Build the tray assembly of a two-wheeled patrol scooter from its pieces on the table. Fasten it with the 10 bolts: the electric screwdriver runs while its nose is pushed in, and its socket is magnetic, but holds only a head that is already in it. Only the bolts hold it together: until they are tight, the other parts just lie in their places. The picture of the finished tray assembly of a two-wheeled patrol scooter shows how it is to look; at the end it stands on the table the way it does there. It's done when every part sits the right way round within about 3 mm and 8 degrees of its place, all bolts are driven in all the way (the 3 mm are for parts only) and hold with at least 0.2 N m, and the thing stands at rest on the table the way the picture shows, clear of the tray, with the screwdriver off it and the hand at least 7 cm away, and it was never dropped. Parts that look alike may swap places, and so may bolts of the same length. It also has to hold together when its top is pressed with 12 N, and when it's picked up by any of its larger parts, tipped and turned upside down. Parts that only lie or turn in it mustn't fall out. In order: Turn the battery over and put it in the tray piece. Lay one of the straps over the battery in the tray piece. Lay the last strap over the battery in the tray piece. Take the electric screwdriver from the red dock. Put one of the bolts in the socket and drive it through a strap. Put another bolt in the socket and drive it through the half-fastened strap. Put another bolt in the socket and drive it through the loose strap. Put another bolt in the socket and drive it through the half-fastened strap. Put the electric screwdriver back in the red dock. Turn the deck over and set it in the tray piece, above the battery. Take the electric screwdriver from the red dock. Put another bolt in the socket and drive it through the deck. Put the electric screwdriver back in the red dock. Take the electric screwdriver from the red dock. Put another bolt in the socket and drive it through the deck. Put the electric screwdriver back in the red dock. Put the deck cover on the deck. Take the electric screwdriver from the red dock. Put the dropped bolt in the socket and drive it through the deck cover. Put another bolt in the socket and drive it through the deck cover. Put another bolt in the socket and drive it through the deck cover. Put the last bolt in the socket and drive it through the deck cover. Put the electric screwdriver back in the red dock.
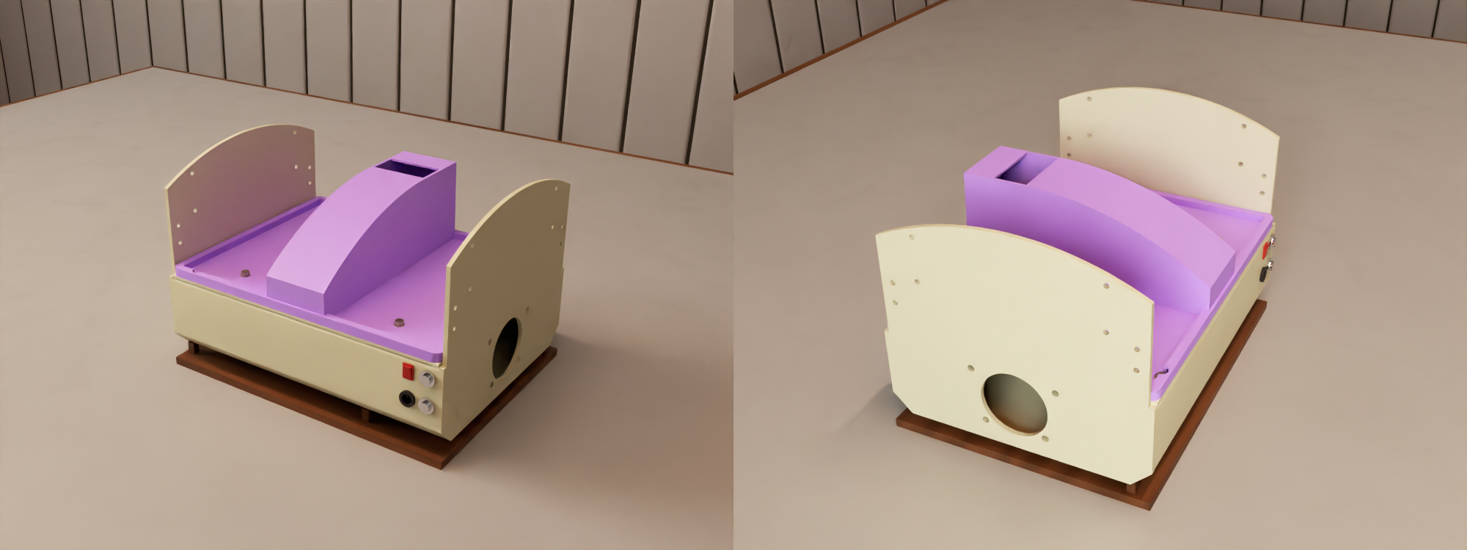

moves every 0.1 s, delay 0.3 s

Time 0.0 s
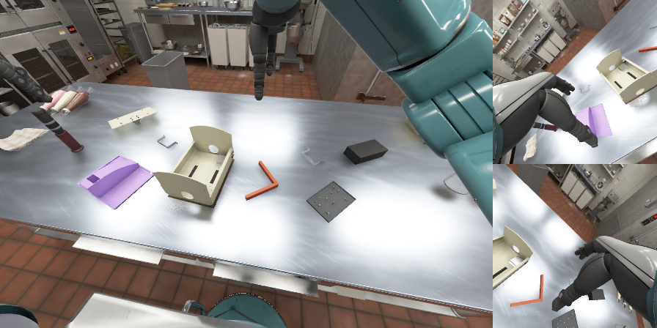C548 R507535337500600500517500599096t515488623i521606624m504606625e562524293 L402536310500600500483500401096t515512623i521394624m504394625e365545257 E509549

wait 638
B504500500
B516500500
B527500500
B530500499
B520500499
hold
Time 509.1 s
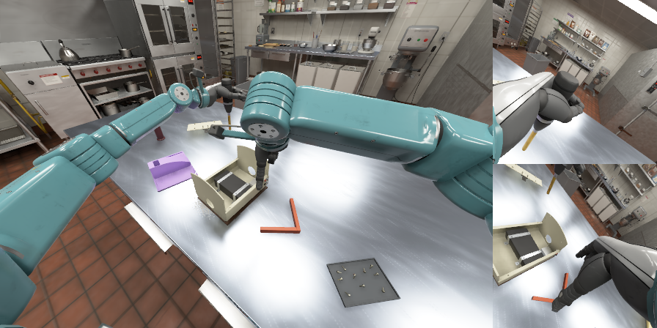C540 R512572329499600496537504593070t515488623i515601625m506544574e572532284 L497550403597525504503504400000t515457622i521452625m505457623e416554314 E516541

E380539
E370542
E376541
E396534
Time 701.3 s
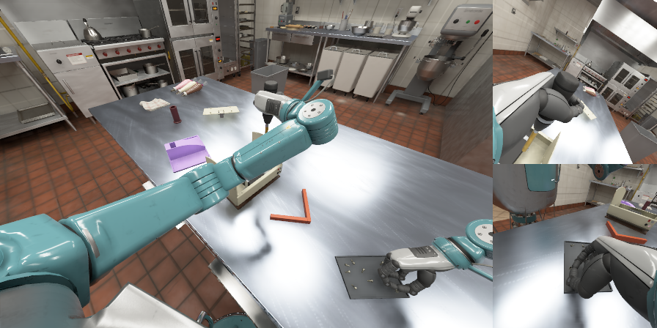C544 R591628268480587454409500541000t518540606i519553607m507544564e617580214 L517551375516526595598504482000t515457622i521453625m505458622e475576308 E521545

Rt500503499
hold
hold
hold
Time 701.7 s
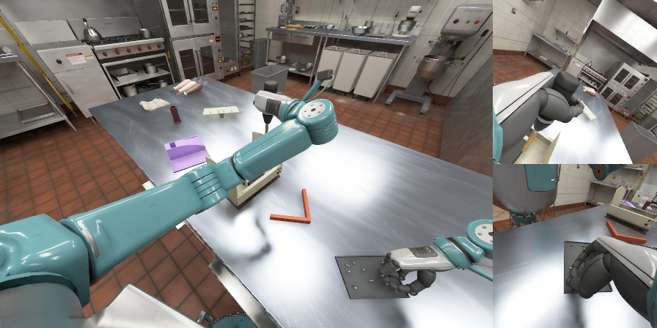C544 R591628268480587454409500541000t518540606i519553607m507544564e617580214 L517551375516526595598504482000t515457622i521453625m505458622e475576308 E521545

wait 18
Rt501503499
hold
hold
hold
hold
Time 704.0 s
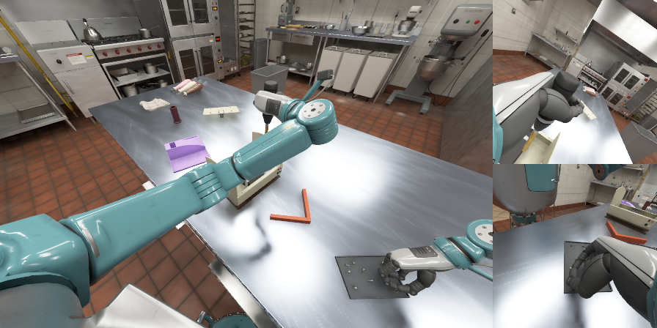C544 R591628268480587454409500541000t518541606i519553607m507544564e617580214 L517551375516526595598504482000t515457622i521453625m505458622e475576308 E521545

hold
hold
hold
hold
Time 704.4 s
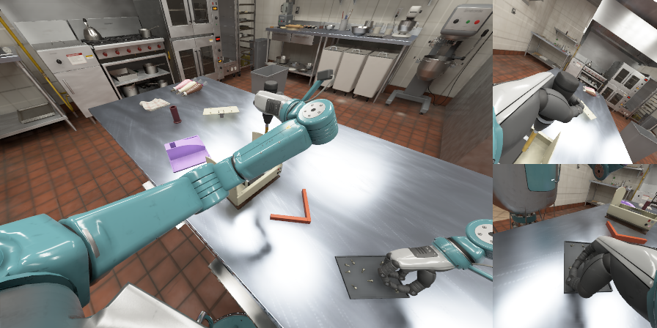C544 R591628268480587454409500541000t519541606i519553607m507544564e617580214 L517551375516526595598504482000t515457622i521453625m505458622e475576308 E521545

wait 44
R500496499
R500485499
R498474502499501501500
R493466507497504503500
R487463512494507506500
R480464519490510509500
R476467524488512511500 L502499497499501500500
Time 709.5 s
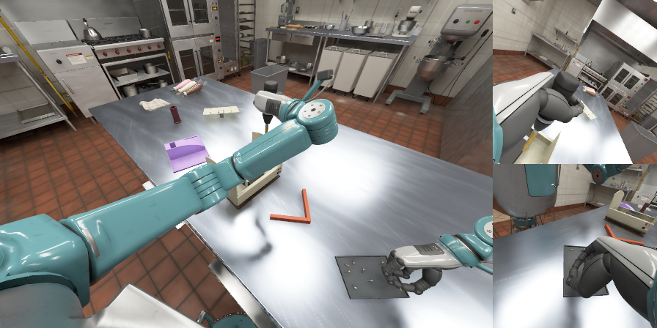C544 R591622268479586454409500542000t519541606i519553607m507544564e619578213 L517551375516526595598504482000t515457622i521453625m505458622e475576308 E521545

R474468525488513512500 L506496490499505500500e495499503
R474469524488514512500 L510494481500510500500
R474469523487514511500 L513491473500514500500
R473469523487513511500 L515491469499516500500
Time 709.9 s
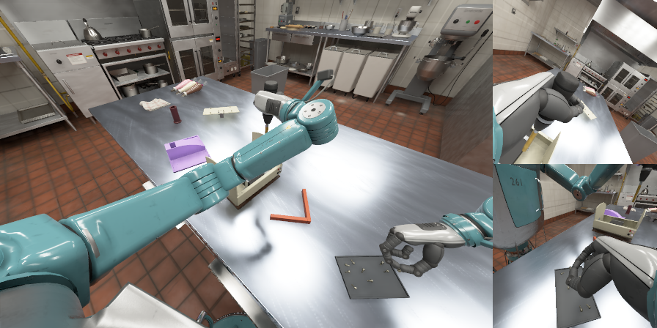C544 R582607276463577448416496554000t519541606i519553607m507544564e618577220 L518551375517527595598504482000t515457622i521453625m505458622e475576308 E521545

R473469522488513512500 L517490469499517500500
R472470521488514512500e496502507 L517490470500517500500
R471471522488514512500 L518490469500517500500
R470474524489514513500 L518489468500517500500e501502498
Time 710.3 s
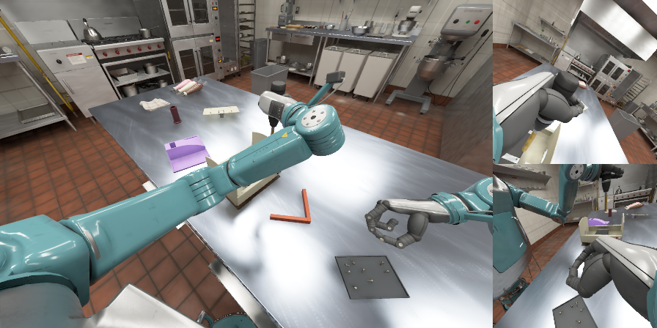C544 R570592286440558445429495571000t519541606i519553607m507544564e615579227 L524548364534526590593504463000t515457622i521453625m505458622e472578307 E521545

R468480525490514514500 L518489468499517500500e500498502
R466487526491514514500 L517489469499517500500
R463495528492514515500 L517489469500517500500e501495503
R465504527493514515500 L518489469500517500500e500492506
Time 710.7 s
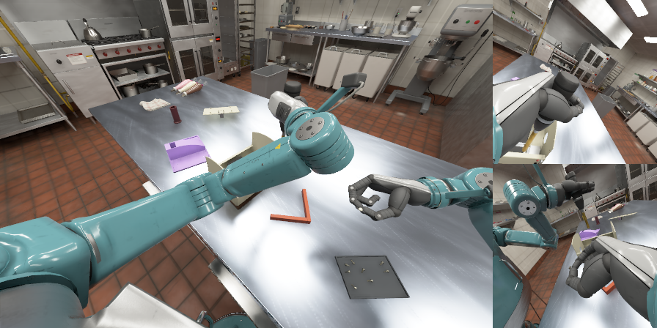C544 R559580295423539449443496582000t519541606i519553607m507544564e612580231 L531544352554526580583504444000t515457622i521453625m505458622e472581306 E521545

R471515522494514515500 L518489469500517500500e501491506
R480525514495514516500 L518490469499518500500e502491505
R490535506496514516500 L517490470499517500500e502489506
R496537502497513514500 L515491473500515500500e502490505
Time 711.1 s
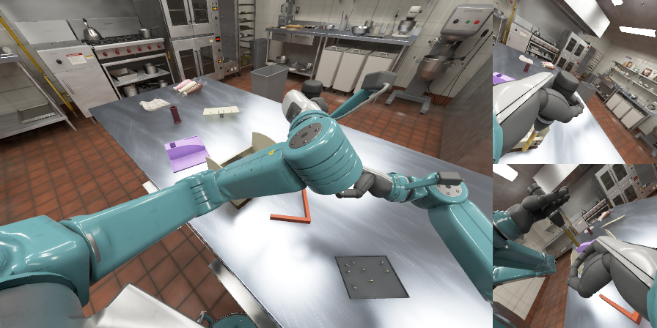C544 R542575309407512464464498593000t519541606i519553607m507544564e605588234 L540539336574525562563504423000t515457622i521453625m505458622e473578307 E521545

R499531500498510510500 L512493480500511500500e500490506
R499522499499506506500 L508497488499508501500e498490507
R499511499500503503500 L503499495
hold
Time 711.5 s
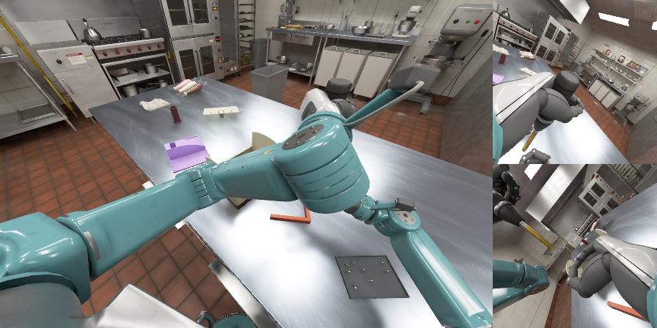C544 R536587313402488483483498599000t519541606i519553607m507544564e594600226 L548535323587525543543504410000t515457622i521453625m505458622e474574309 E521545

L500499500500500500500
L500499500
hold
L499499501500500501500
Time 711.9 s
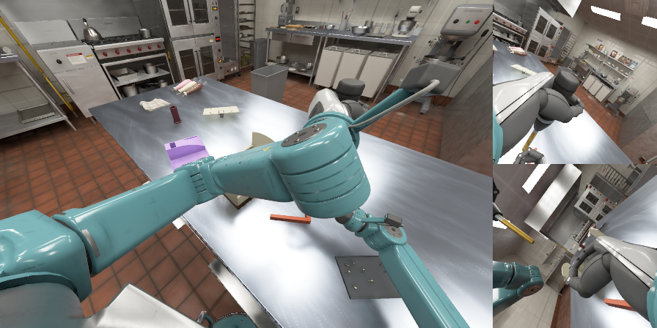C544 R536592313402482489489498599000t519541606i519553607m507544564e590604223 L550535319590525536537504407000t515457622i521453625m505458622e473572311 E521545

hold
hold
hold
hold
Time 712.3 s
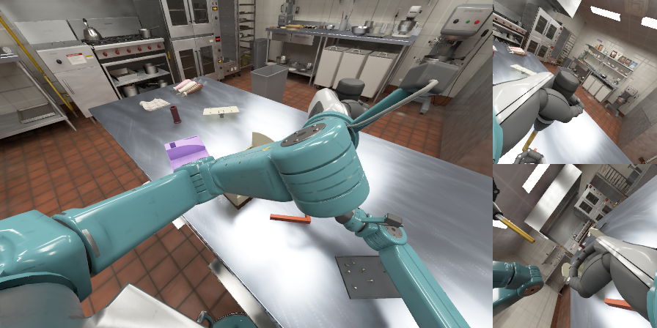C544 R536592313402483489489498599000t519541606i519553607m507544564e590604223 L550535319590525536537504407000t515457622i521453625m505458622e473572311 E521545

hold
L500500499
hold
hold
Rt500502498
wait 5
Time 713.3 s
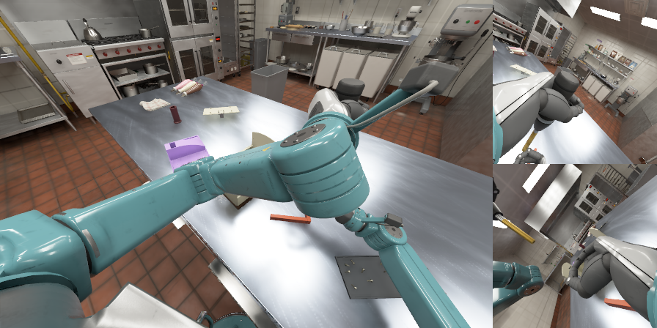C544 R536592313402483489489498599000t519540606i519553607m507544564e590604223 L550535319590525536537504407000t515457622i521453625m505458622e473572311 E521545

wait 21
L500500500
L501508501500502501500i496534476
L501518501500506501500
R500500500 L500525500500509500500e475519500
L500528499500510500500
L500526498500509501500
L501522497500507501500e478513499
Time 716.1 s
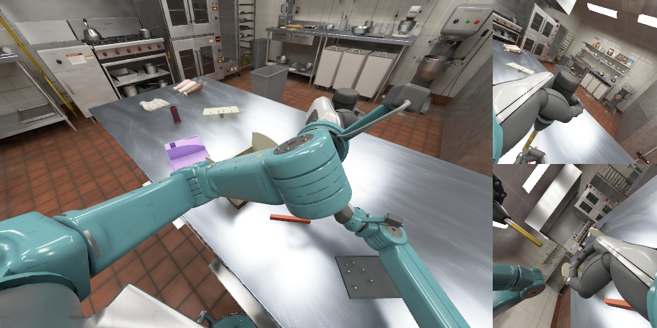C544 R536592313402483489489498599000t519540606i519553607m507544564e590604223 L550540319592525531531504405000t515457622i521453625m505458622e470575311 E521545

L501514498500505500500
hold
hold
hold
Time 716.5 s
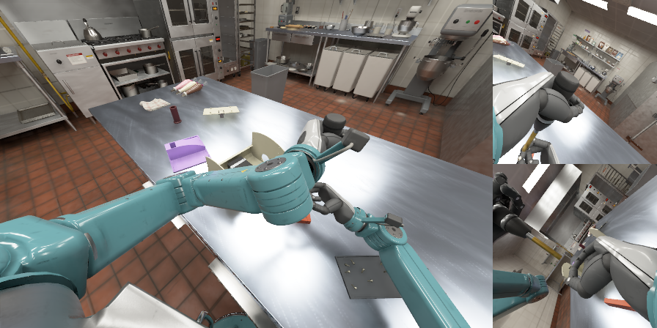C544 R536592313402483489489498599000t519540606i519553607m507544564e590604223 L551551318595525520520505402000t515457622i521453625m505458622e459582310 E521545

hold
hold
hold
hold
hold
hold
hold
hold
hold
hold
hold
hold
hold
hold
hold
hold
hold
hold
Lt513469482
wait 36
L500501500500499501500
L500503499500496501500
L500505499499495501500
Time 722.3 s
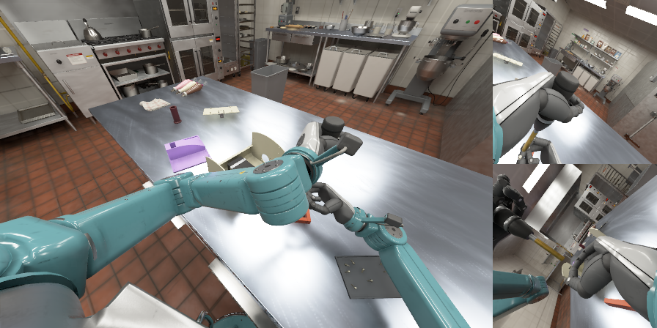C544 R536592313402483489489498599000t519540606i519553607m507544564e590604223 L551551318595525519519504402000t515456622i521453625m505458622e458583310 E521545

L500506498499495501500
L499506498500496501500
L499506500
L500505500
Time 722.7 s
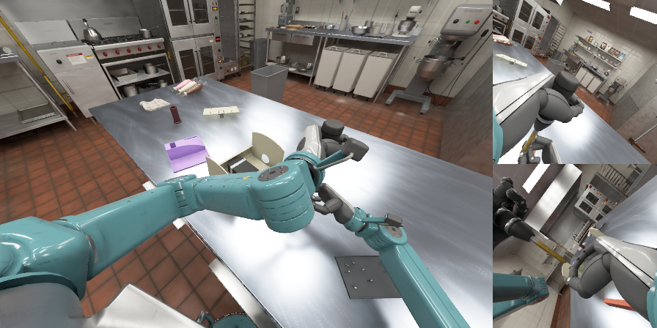C544 R536592313402483489489498599000t519540606i519553607m507544564e590604223 L551553318594525524524504403000t515456622i521453625m505458622e459584309 E521545

L500503500
hold
L499500500
hold
